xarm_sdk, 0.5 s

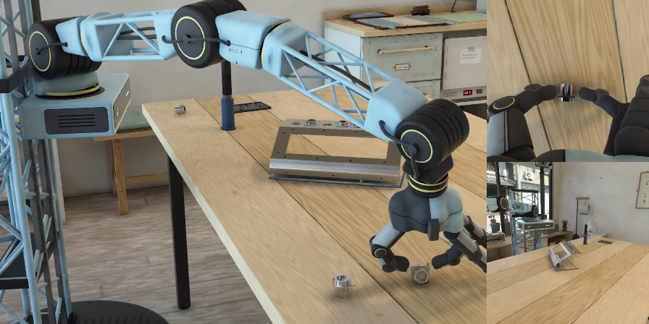R 741 -582 25, 7 32 -94, 100 -6 5, 37, tips 0 -31 158, 30 125 157, 0 29 160, -30 121 160. Camera 408 -1681 579, 3 95 -31, 100 -4 -3
arm.set_servo_cartesian([740.8, -581.7, 25.5, 176.9, -19.1, 87.8])
arm.set_gripper_position(209)
arm.move_thumb(0.0, -31.4, 157.8)
arm.move_index(30.3, 125.0, 156.7)
arm.move_middle(0.0, 29.3, 159.9)
arm.move_ring(-30.3, 120.9, 160.4)

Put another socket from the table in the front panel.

arm.set_servo_cartesian([740.3, -582.1, 9.8, 176.7, -19.4, 87.8])
arm.move_thumb(0.0, -31.1, 157.5)
arm.move_index(30.3, 124.9, 156.8)
arm.move_middle(0.0, 29.6, 160.1)
arm.move_ring(-30.3, 122.6, 158.5)
